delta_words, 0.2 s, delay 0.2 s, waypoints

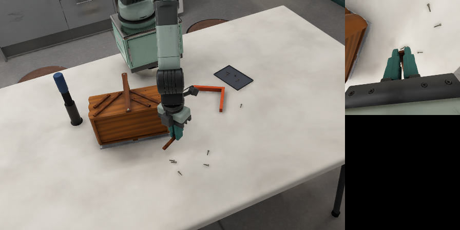R -50 808 723, 1 100 0, 80 -1 -60, 11. Camera 920, -5 70 71, 100 8 0

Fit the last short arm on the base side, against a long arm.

R left 21 up 70 away 53 cw 31 close 11
